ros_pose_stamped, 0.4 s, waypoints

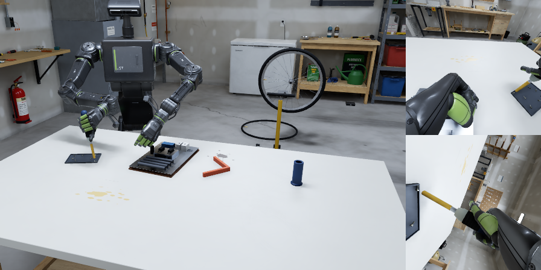R 627 -170 919, 31 -88 -35, 95 32 3, 0, tips 65 97 77, 22 31 74, 5 28 63, -11 28 59, -27 38 70. L 638 96 857, -17 -61 -77, -98 15 10, 0, tips 21 -44 80, 17 -47 124, 6 -44 74, -10 -40 66, -22 -38 60. Base. Camera 2140 318 1476, -93 5 -36, 5 100 0
right_pose: {position: {x: 0.6269, y: -0.1699, z: 0.9187}, orientation: {x: 0.483, y: 0.664, z: -0.322, w: 0.471}}
right_gripper: {position: 0.0000}
right_thumb: {thumb_x: 0.0647, thumb_y: 0.0969, thumb_z: 0.0773}
right_index: {index_x: 0.0215, index_y: 0.0310, index_z: 0.0743}
right_middle: {middle_x: 0.0054, middle_y: 0.0285, middle_z: 0.0626}
right_ring: {ring_x: -0.0109, ring_y: 0.0278, ring_z: 0.0585}
right_little: {little_x: -0.0273, little_y: 0.0377, little_z: 0.0704}
left_pose: {position: {x: 0.6382, y: 0.0961, z: 0.8572}, orientation: {x: 0.626, y: -0.702, z: 0.183, w: 0.286}}
left_gripper: {position: 0.0000}
left_thumb: {thumb_x: 0.0215, thumb_y: -0.0441, thumb_z: 0.0804}
left_index: {index_x: 0.0173, index_y: -0.0470, index_z: 0.1241}
left_middle: {middle_x: 0.0061, middle_y: -0.0435, middle_z: 0.0743}
left_ring: {ring_x: -0.0103, ring_y: -0.0401, ring_z: 0.0656}
left_little: {little_x: -0.0222, little_y: -0.0385, little_z: 0.0596}
base: {forward: 0.0000, left: 0.0000, turn_left: 0.000}

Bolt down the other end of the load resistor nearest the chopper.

right_pose: {position: {x: 0.6340, y: -0.1521, z: 0.9280}, orientation: {x: 0.455, y: 0.654, z: -0.377, w: 0.473}}
right_gripper: {position: 0.0005}
right_thumb: {thumb_x: 0.0641, thumb_y: 0.0958, thumb_z: 0.0796}
right_index: {index_x: 0.0209, index_y: 0.0313, index_z: 0.0702}
right_middle: {middle_x: 0.0055, middle_y: 0.0307, middle_z: 0.0589}
right_ring: {ring_x: -0.0110, ring_y: 0.0297, ring_z: 0.0554}
right_little: {little_x: -0.0275, little_y: 0.0387, little_z: 0.0681}
left_pose: {position: {x: 0.6381, y: 0.0964, z: 0.8573}, orientation: {x: 0.626, y: -0.702, z: 0.183, w: 0.285}}
left_thumb: {thumb_x: 0.0215, thumb_y: -0.0441, thumb_z: 0.0803}
left_index: {index_x: 0.0169, index_y: -0.0469, index_z: 0.1240}
left_middle: {middle_x: 0.0062, middle_y: -0.0434, middle_z: 0.0750}
left_ring: {ring_x: -0.0103, ring_y: -0.0400, ring_z: 0.0655}
left_little: {little_x: -0.0222, little_y: -0.0384, little_z: 0.0595}
